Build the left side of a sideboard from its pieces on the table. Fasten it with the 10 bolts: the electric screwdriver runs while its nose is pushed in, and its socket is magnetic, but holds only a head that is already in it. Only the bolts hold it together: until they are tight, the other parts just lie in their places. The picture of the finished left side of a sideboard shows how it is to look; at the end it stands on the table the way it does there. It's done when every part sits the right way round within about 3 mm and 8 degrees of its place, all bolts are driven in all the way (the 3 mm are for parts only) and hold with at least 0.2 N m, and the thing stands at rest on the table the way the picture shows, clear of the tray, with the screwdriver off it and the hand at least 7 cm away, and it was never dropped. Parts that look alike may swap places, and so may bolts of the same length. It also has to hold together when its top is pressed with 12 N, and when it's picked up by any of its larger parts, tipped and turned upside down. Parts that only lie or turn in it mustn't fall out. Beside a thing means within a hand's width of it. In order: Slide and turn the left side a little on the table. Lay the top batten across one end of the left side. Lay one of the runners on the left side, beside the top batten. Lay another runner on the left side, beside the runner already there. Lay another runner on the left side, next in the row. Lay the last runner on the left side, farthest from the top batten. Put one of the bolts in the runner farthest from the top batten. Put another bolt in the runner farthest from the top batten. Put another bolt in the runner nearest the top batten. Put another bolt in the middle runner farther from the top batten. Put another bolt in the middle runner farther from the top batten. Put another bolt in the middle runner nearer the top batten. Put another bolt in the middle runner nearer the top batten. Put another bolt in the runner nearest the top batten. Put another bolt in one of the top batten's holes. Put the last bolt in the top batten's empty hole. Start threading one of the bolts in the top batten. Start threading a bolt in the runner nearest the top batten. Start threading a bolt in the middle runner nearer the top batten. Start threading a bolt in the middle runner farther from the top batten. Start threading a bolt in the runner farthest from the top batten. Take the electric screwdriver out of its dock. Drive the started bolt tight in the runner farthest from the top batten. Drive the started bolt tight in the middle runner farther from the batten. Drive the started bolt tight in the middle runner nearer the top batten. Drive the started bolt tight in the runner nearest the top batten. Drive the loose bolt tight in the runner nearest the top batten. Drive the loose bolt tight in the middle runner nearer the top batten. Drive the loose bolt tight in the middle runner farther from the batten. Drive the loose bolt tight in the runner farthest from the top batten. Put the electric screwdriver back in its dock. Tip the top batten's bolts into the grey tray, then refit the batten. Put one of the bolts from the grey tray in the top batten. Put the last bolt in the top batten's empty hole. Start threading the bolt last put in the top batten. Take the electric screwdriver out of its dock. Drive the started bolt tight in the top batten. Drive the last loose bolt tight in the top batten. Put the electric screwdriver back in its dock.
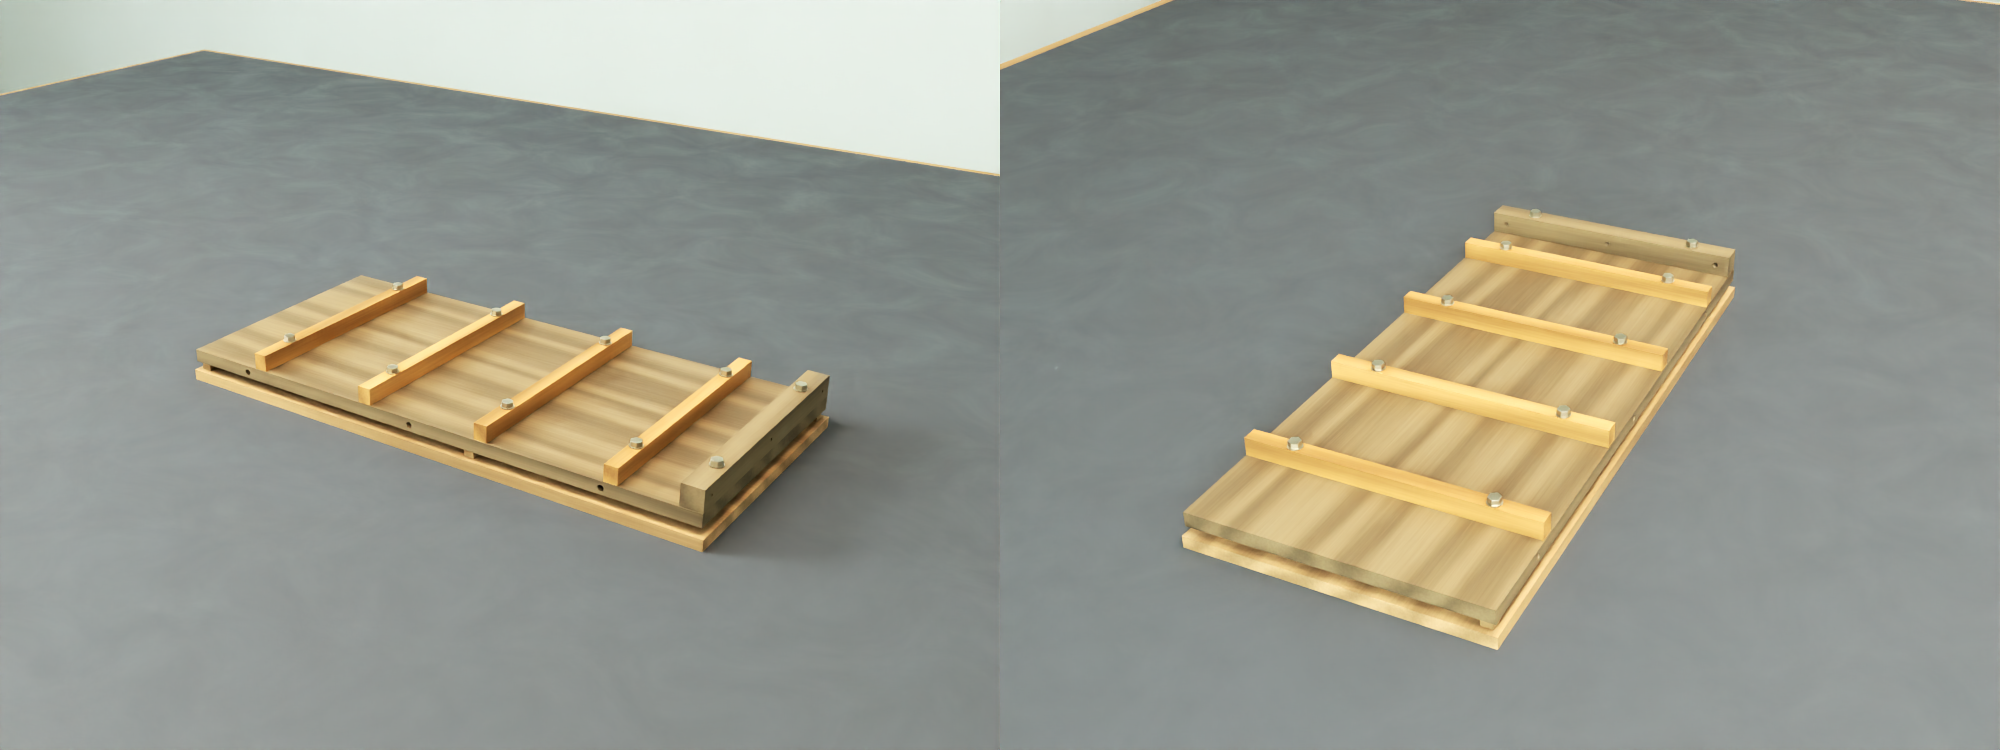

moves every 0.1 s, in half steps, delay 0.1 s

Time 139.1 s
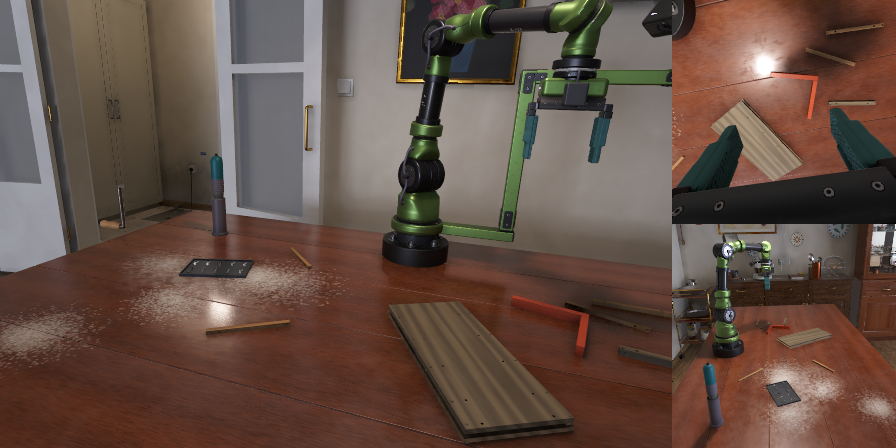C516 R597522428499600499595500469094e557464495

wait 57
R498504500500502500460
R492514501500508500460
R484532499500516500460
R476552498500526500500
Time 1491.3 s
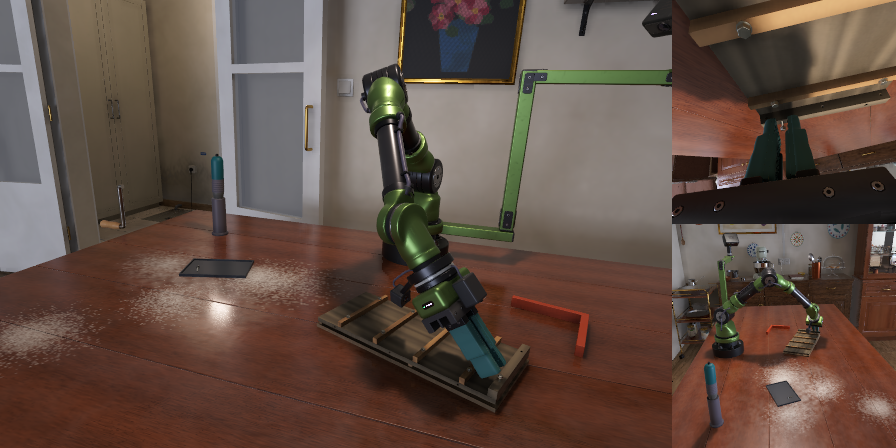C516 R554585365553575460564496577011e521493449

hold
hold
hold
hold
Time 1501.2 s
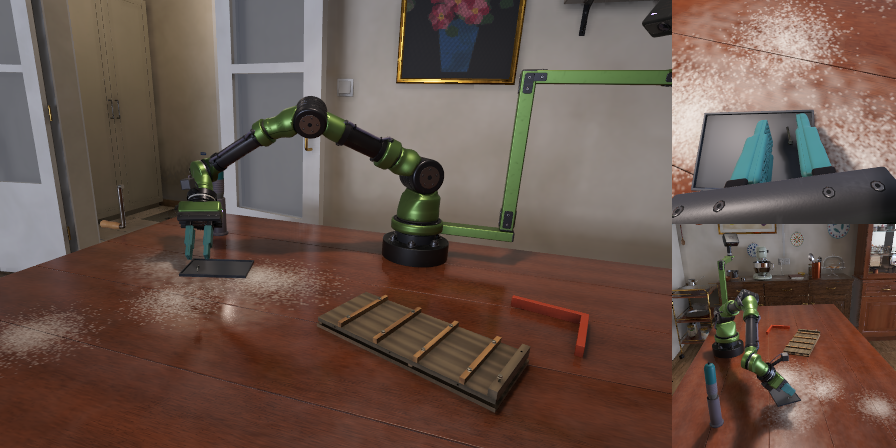C516 R422587464510575434401500486028e484509485

R500502500
hold
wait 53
R500500500500500500485
R500502500
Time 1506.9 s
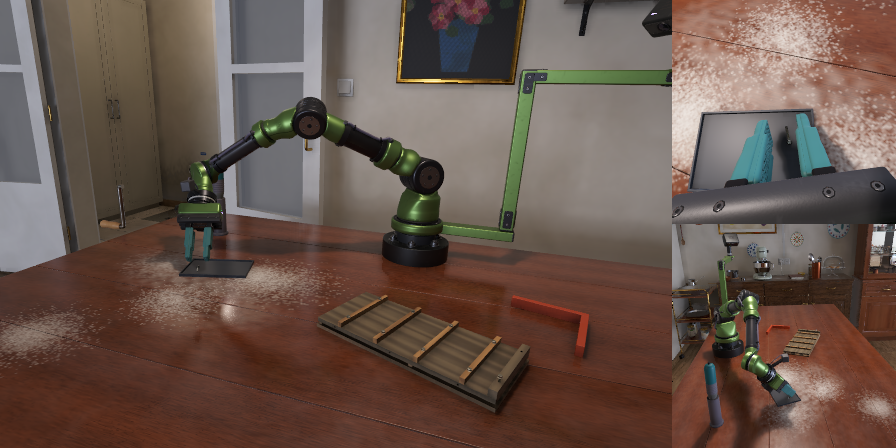C516 R422588464509575434401500486028e484509485

R498506500
R498508502500502500500
R498510502
R500512500
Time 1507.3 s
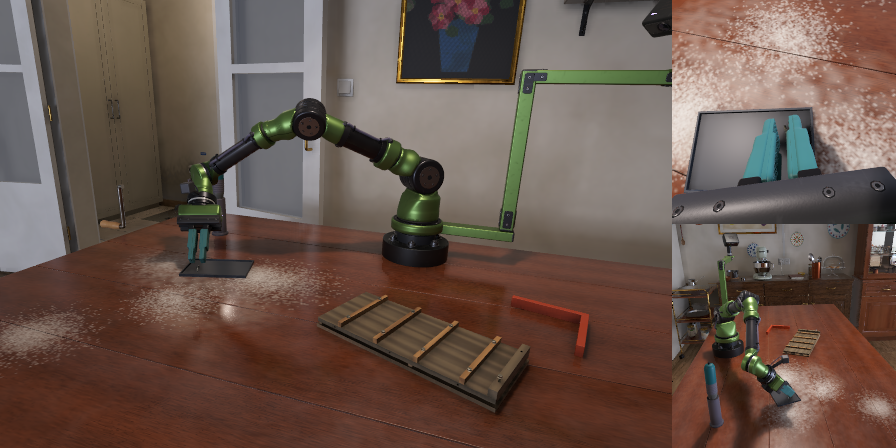C516 R422589465509575434401500487013e484510485

R500512500
R500512500
R500510500
R500508500
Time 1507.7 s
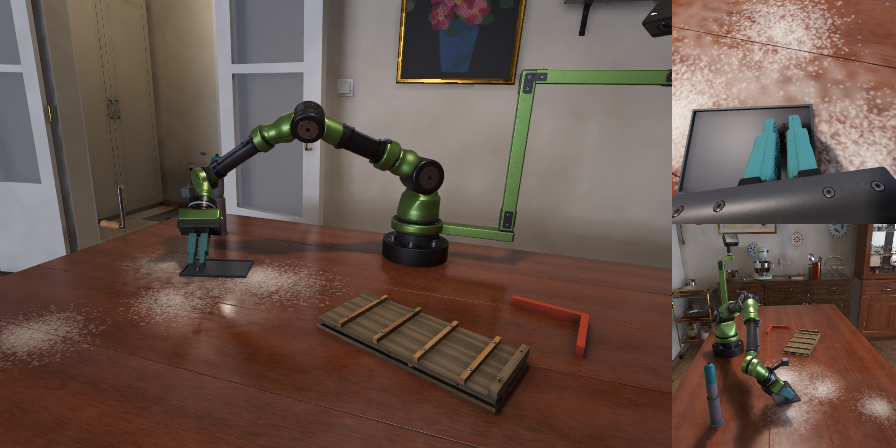C516 R422592465509575434401500486013e483511485

R500508500500500500487
hold
hold
hold
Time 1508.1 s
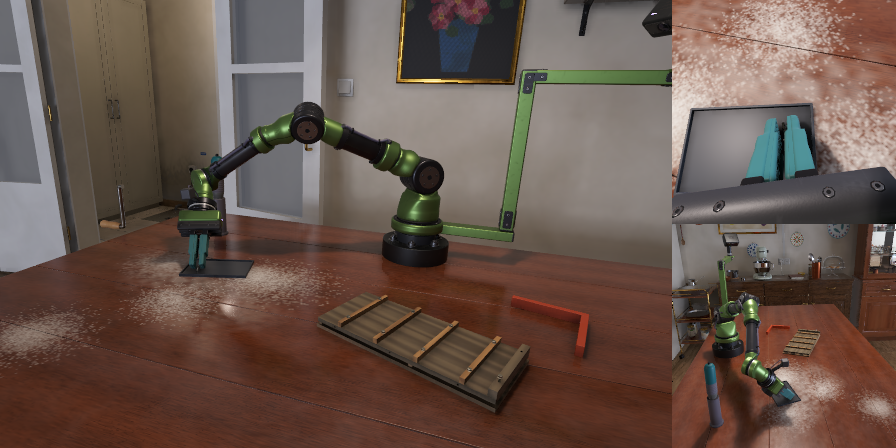C516 R422592465509575434401500487006e483511485

hold
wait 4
Re499494520
hold
hold
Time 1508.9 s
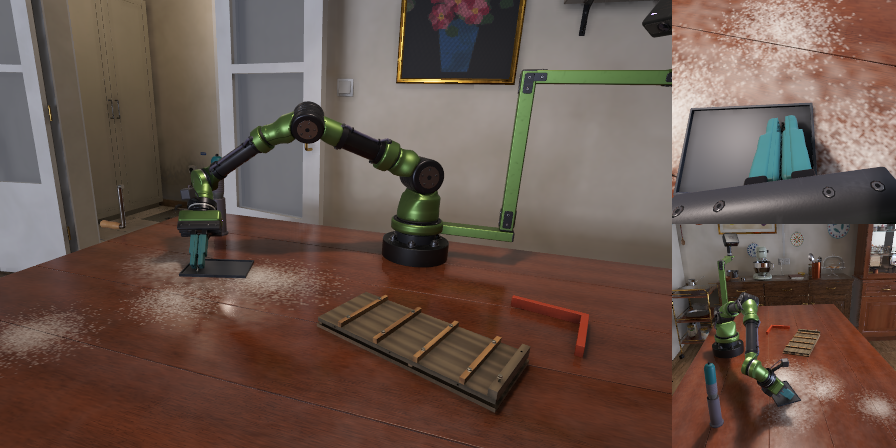C516 R422592465509575434401500487006e483510488

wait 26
R500502500
R500496500
R509486495500496502500e507492483
R518476489499490506500
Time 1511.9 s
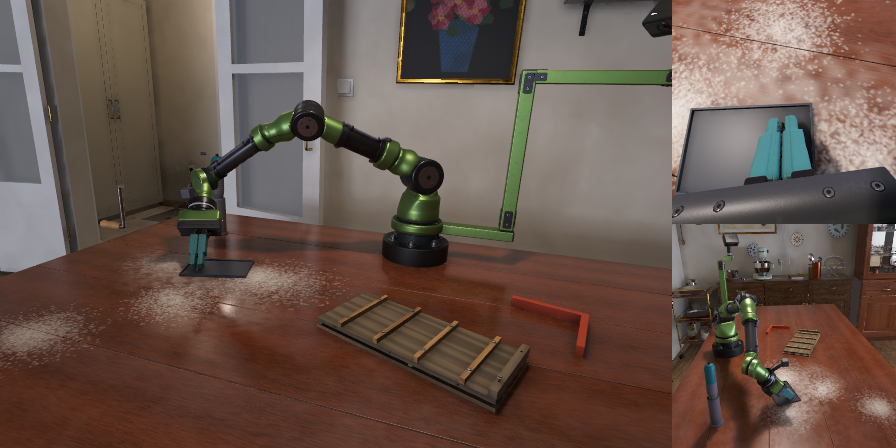C516 R423591464509575434401499485006e483510487

R534470479500480514500
R550468470498468522500
R565472462498458526500
R575476460497452530500
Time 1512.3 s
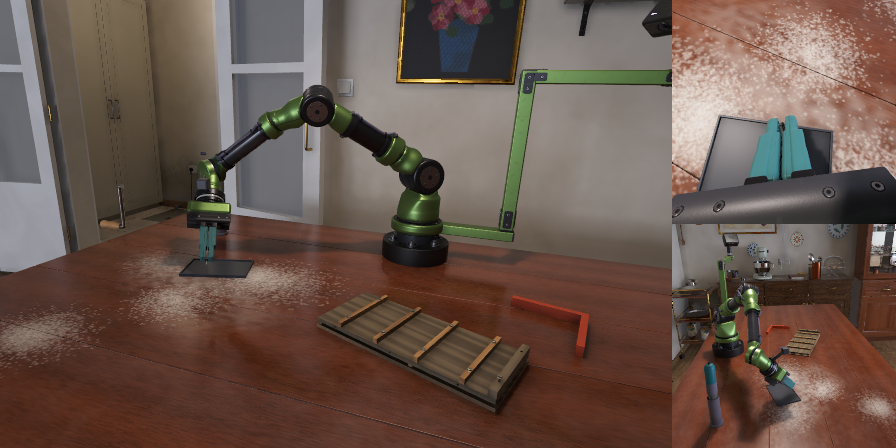C516 R433585458512576436408484464006e490499483

R580476454497448532500
R581476450497448532500
R583476451495446532500
R585476453493446531500
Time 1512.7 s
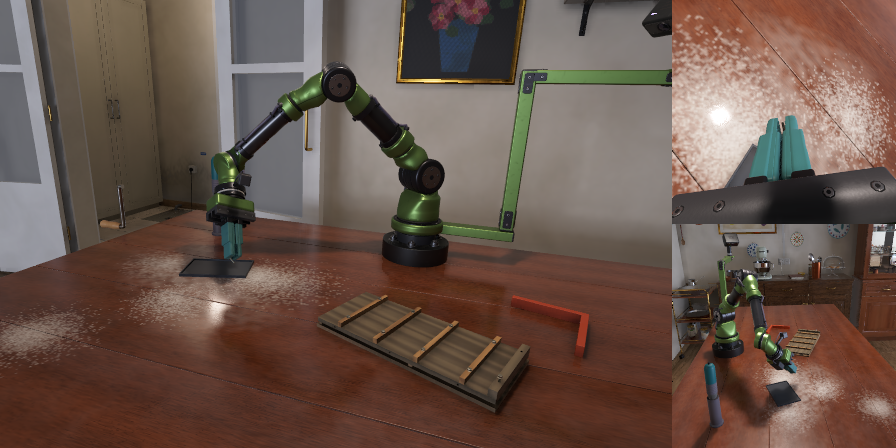C516 R451579448518577439436462433006e502486481

R585474453491446531500
R585474453491446531500
R585476453491448529500
R585478453489448529500
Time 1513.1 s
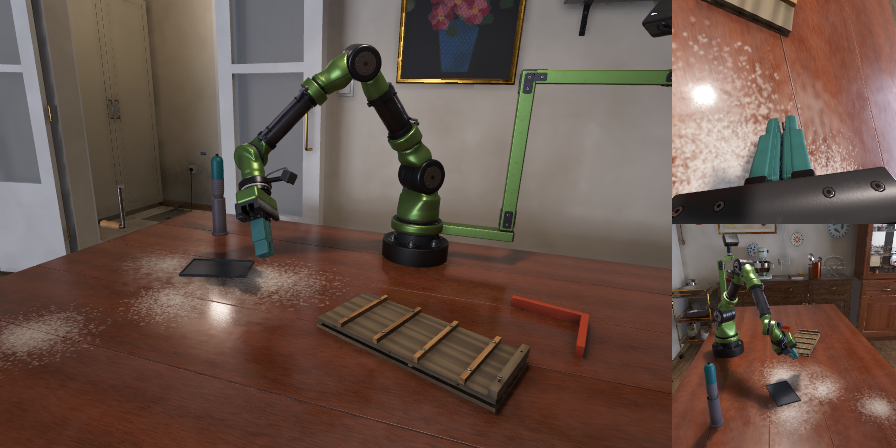C516 R470574437523578442478446419006e514477482

R583478453489446529500
R583478453487446528500
R584480455486446526500
R586486455486446526500
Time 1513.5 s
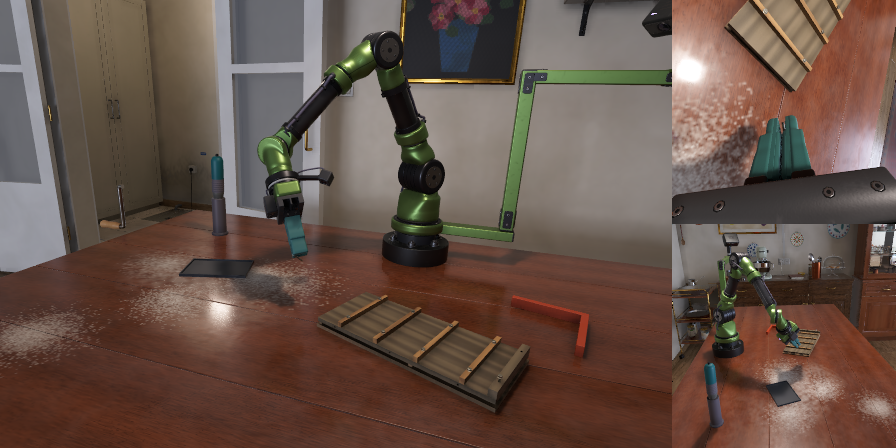C516 R488569427530578445524438425006e524472483

R587496453486448526500
R585502451484448526500
R585508453482446525500
R587512453482446525500
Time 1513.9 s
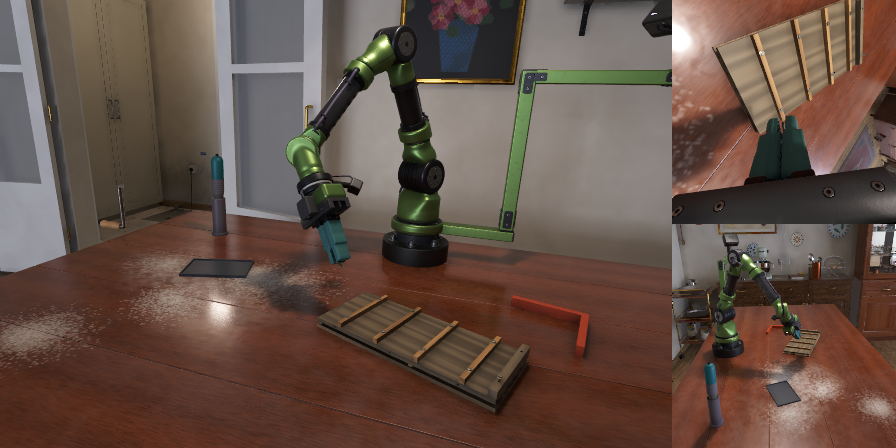C516 R508569416536578449563440451006e529470482

R591512454480448523500
R591512452480448523500
R589514452478448523500
R587514451478448523500
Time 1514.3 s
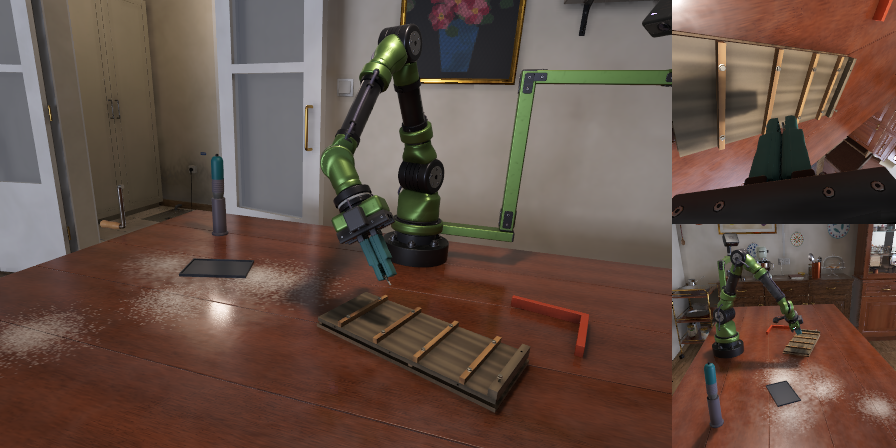C516 R528572406541578453586449491006e531470478

R585512453476448522500
R583512453474448522500
R583514453474448520500
R583512453474448520500
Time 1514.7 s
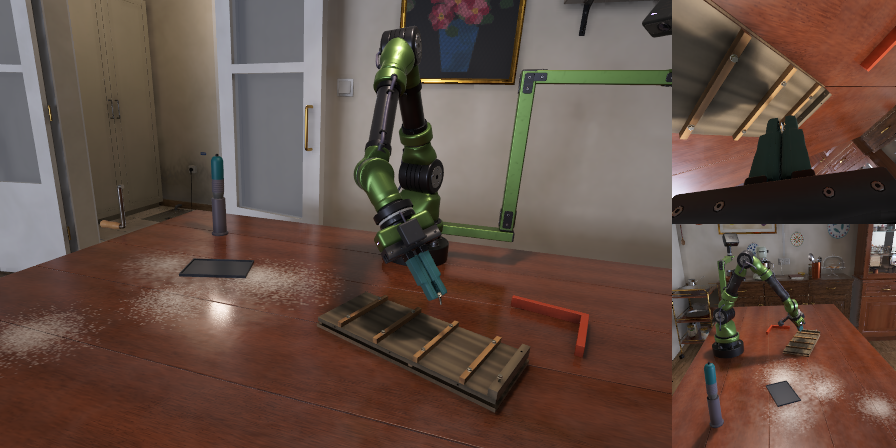C516 R547575395547576456587466535006e531473471

R584512455474450520500
R584512457473452518500
R569514463475458514500
R551518470482468511500
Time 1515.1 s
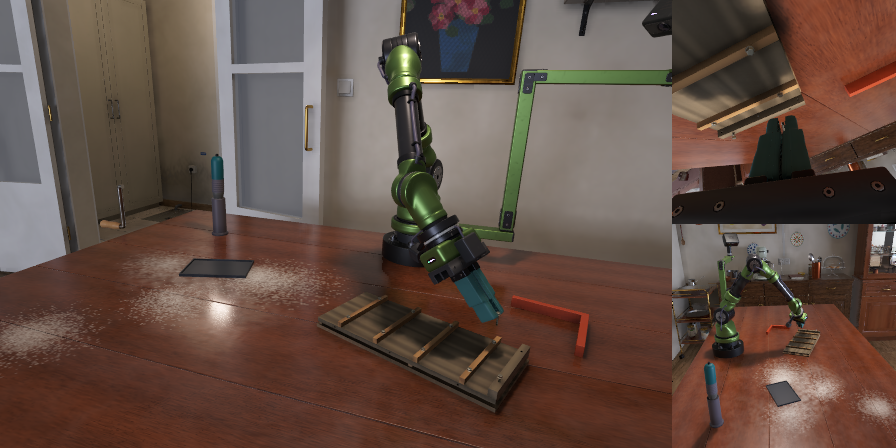C516 R564578386552575460571488570006e530479462

R533522481489480508500
R518522491493490503500
R507516495
R502512498
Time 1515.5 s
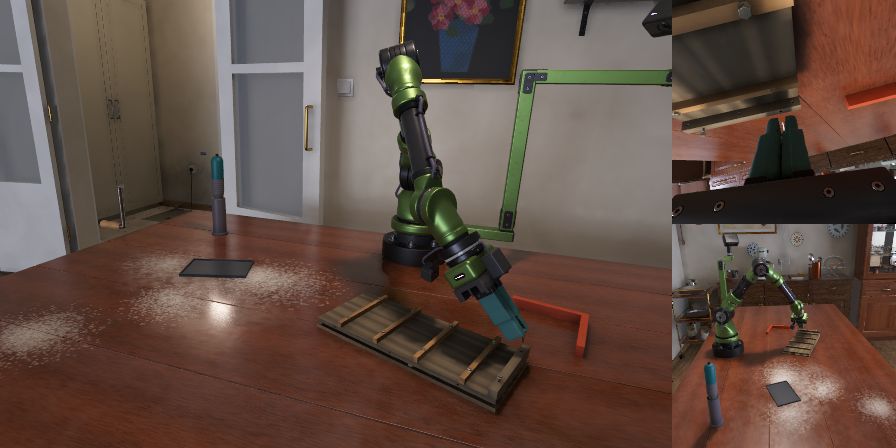C516 R569583383554574460564495577006e528483457

hold
hold
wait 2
R500502500
hold
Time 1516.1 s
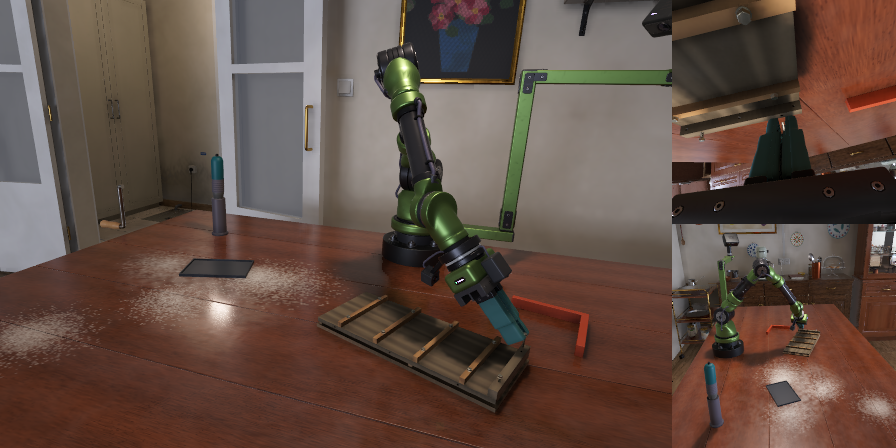C516 R569584383554574460564495577006e528483457

R500500500
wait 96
R500502500
R500504502
R500508502
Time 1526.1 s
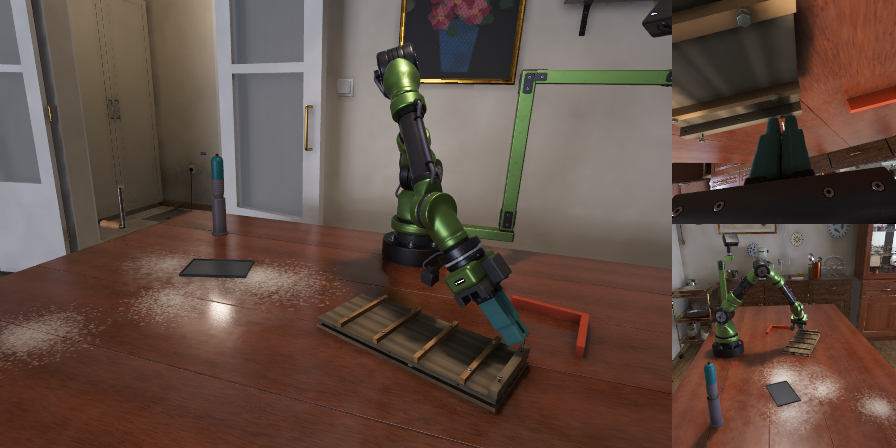C516 R569584383554574460564495577006e527483456

R500510500
R500510500
R500506500
R500504500
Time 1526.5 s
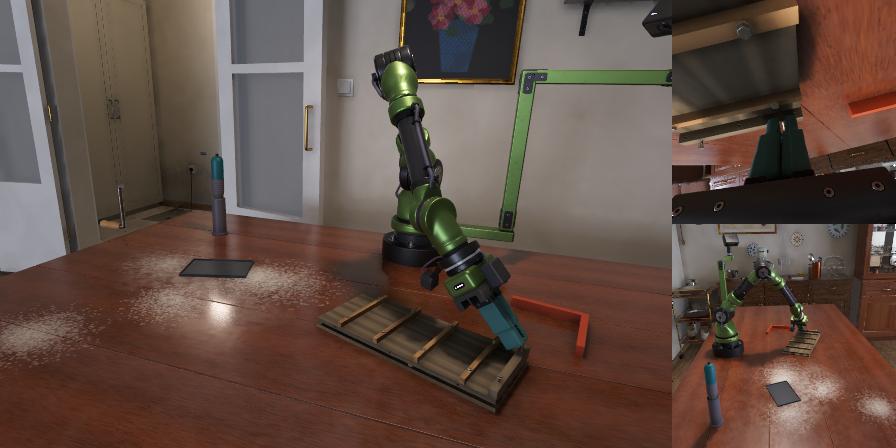C516 R569586383554574460564495577006e526485456

R500504500
hold
R500502500
R500504500500500500514
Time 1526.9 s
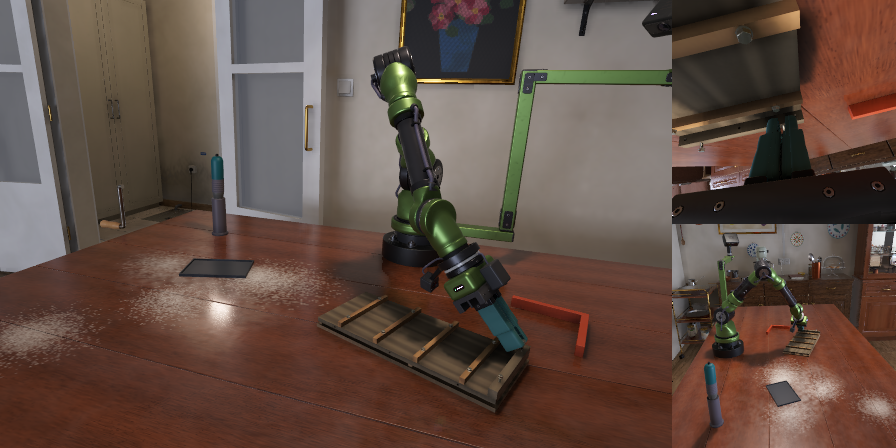C516 R569586383554574460564495577006e526485455

R500504500500500500505
hold
hold
hold
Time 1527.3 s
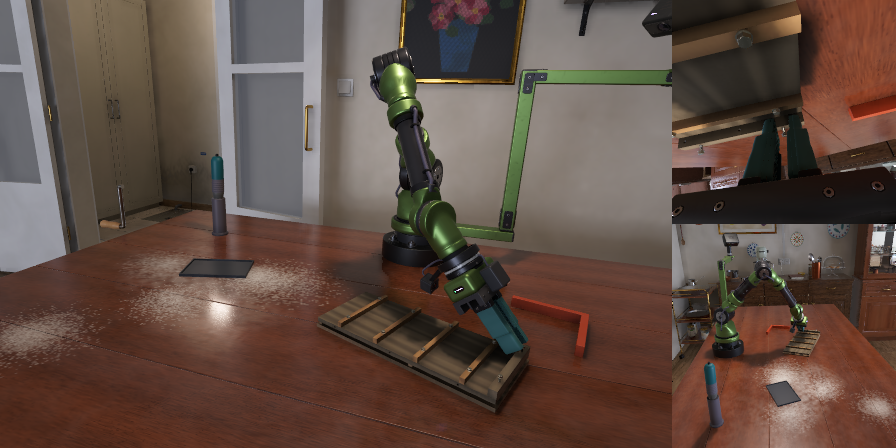C516 R569587383554574460564495577011e526485455

R498498500
R498494502
R498490502
R498490502
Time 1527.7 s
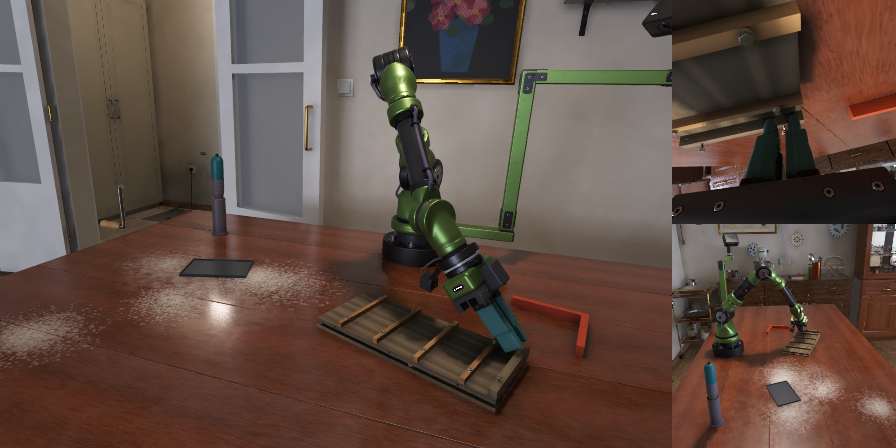C516 R569586383554574460564495577011e526485456

R498490502
R498492502
R498494502
hold
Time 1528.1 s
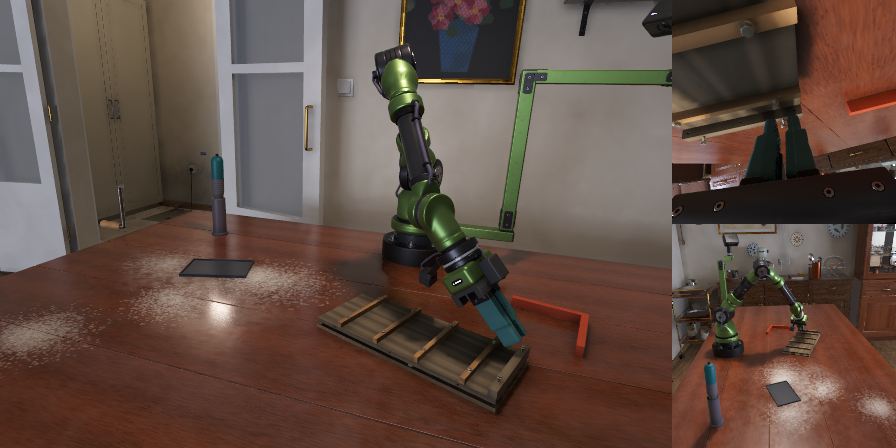C516 R569584383554574460564495577011e527483457

hold
hold
Re440524508
hold
hold
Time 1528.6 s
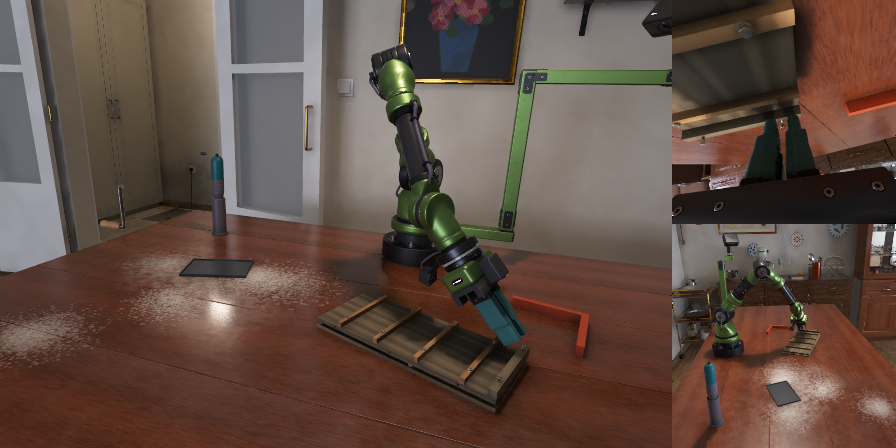C516 R569584384554575461564494577011e522485458

hold
hold
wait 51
R500496500500500502500
R498492500500498502519
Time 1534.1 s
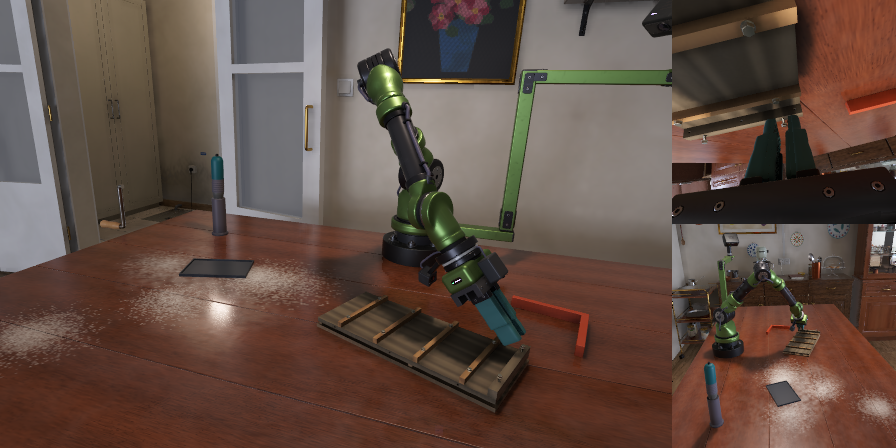C516 R568584383554574460564495577011e519486458

R498484502501494508500
R500476502499488516500
R502470498500478526500
R503466496502468537500
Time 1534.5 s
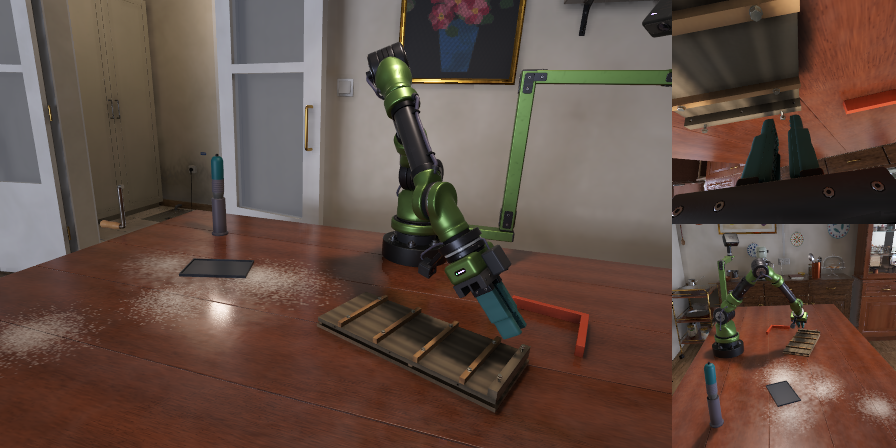C516 R568580384549579464559501581029e529480460

R505470495503462545500
R505480495507458546500
R505496497509454544500
R505514497511452544500
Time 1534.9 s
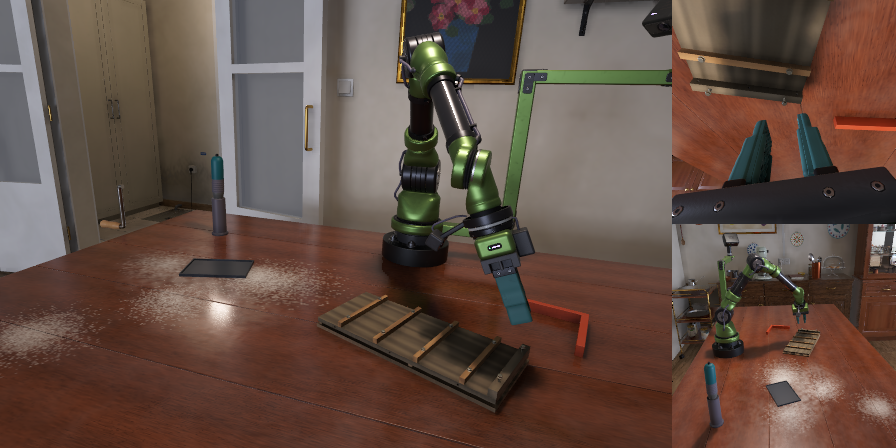C516 R569574383529593479529512595030e544478458

R505526497514454541500
R505532497517458533500
R505532497514466525500
R505528497509476518500
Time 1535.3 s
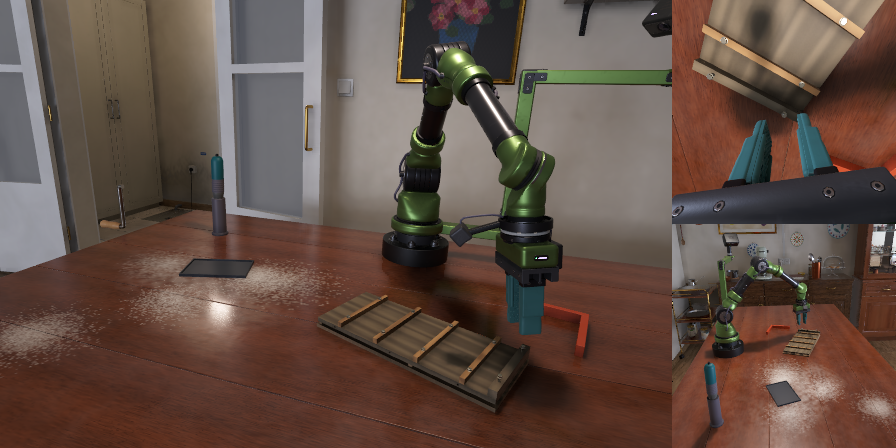C516 R570579382508599494497506600030e550483451

R500520498506486511500
R500514500
R500508500500498500500
hold
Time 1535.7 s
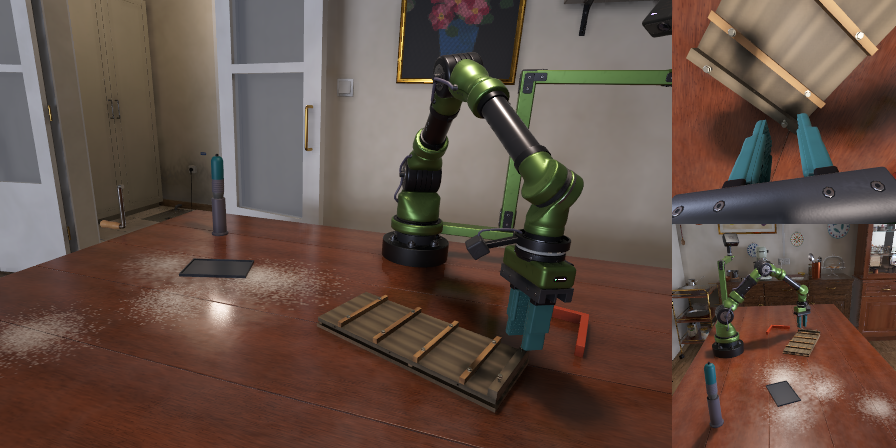C516 R570584382500600500484500599030e554487446

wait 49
R500500500500500500470
hold
hold
hold
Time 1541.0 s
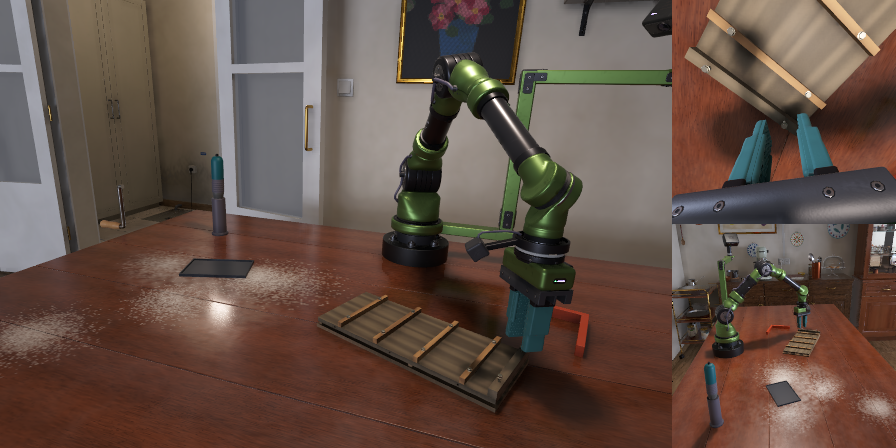C516 R570584382500600500484500599021e553487446

hold
hold
hold
R500504500
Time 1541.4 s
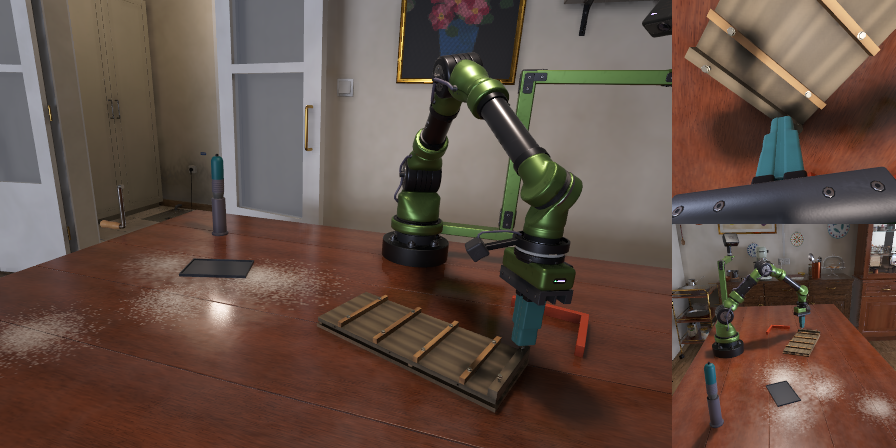C516 R570584382500600500484500599000e553487446

R500508500
R502510502
R502508502
hold
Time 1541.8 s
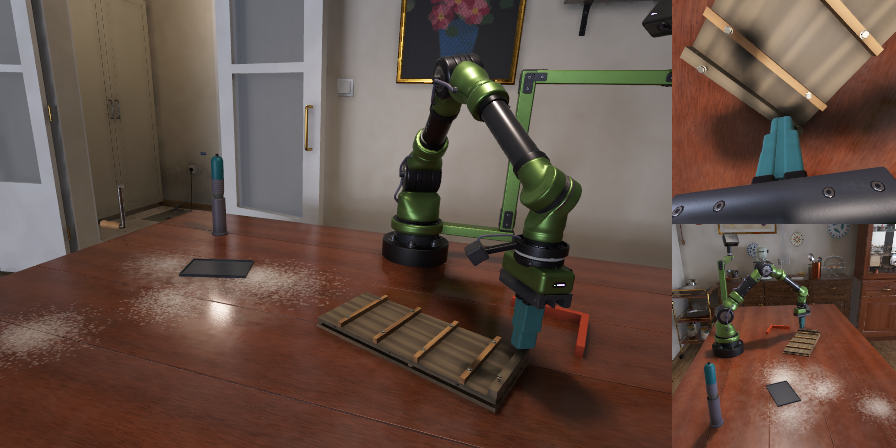C516 R571585382500600500484500599000e554487446

R500506500500508500500
R500506500500544500500
R500506500500582500500
R500506500500602500500
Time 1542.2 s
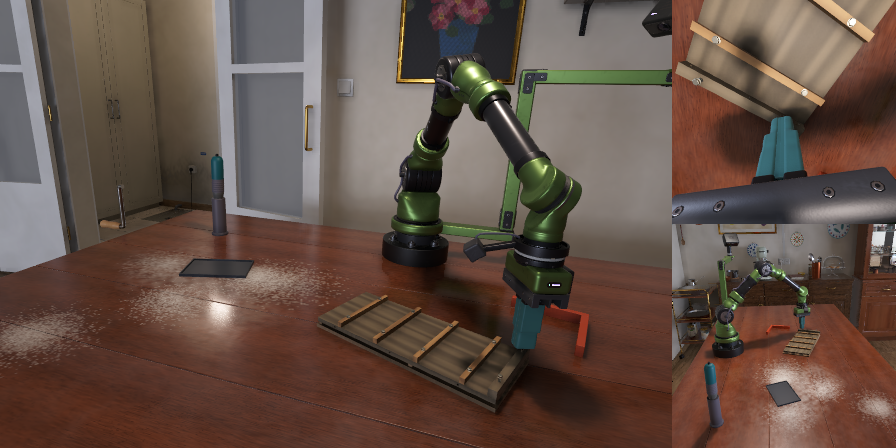C516 R571586382500600499516501599000e556487446

R500506500500606500500
R500506500500606500500
R500506502500604500500
R500506502500604500500
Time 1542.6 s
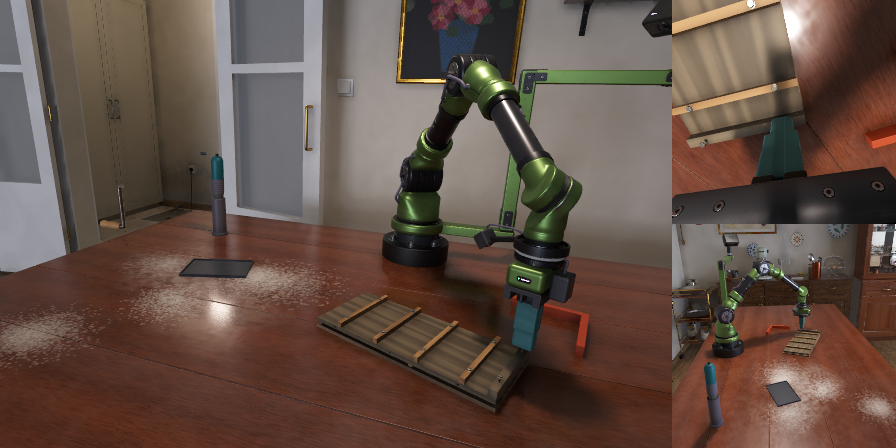C516 R571585381499600499582501558000e561487447

R500506502502604498500
R500506502500604498500
R500506502500606500500
R500506502502606500500
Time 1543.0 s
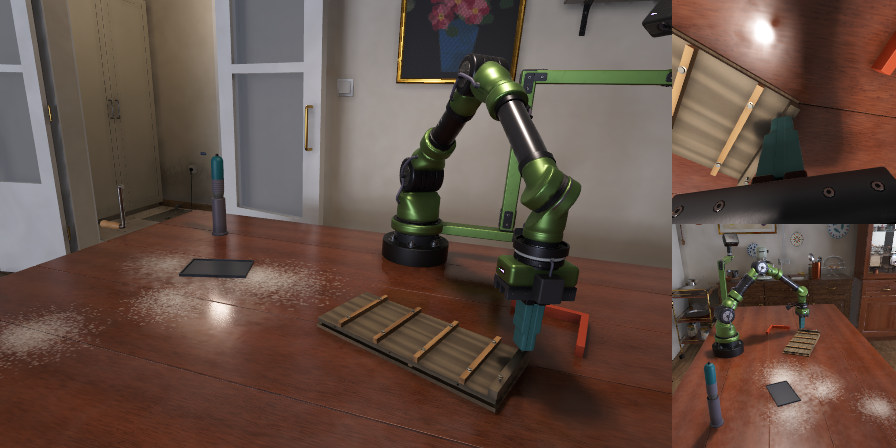C516 R571586381500600499598500482000e567487448

R500506502502604500500e536510502
R500506502500604500500
R500506502500604500500
R498506502500604500500
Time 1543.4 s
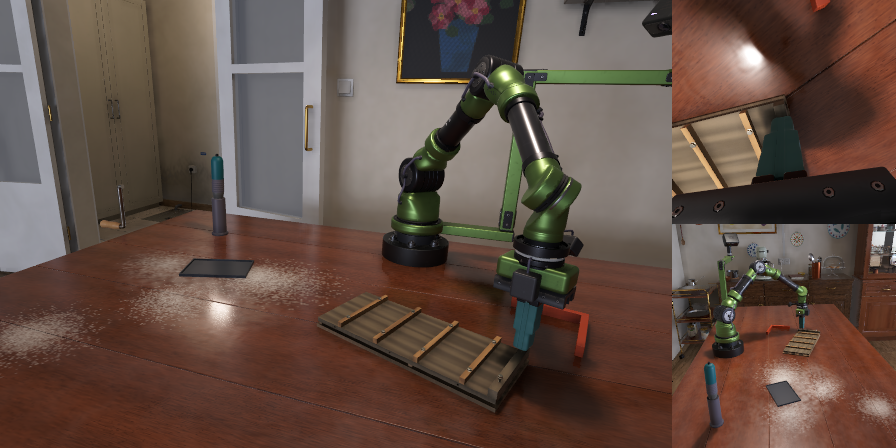C516 R570586382500600500556500417000e574488449

R500506502500604500500
R500506502502606500500
R500506502502606500500
R498508502500604500500
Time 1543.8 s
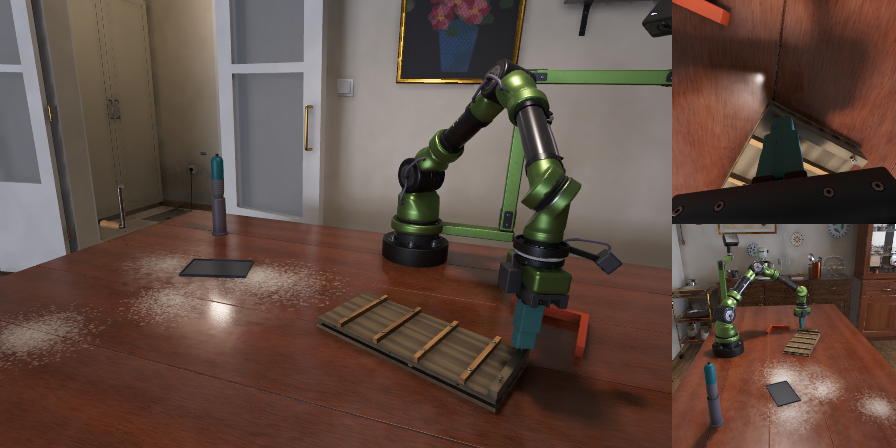C516 R570586382499600500480500402000e580491449

R498508502500604500500
R500508502500604500500e524516500
R500506502500598500500e512510500
R500502502502560500500
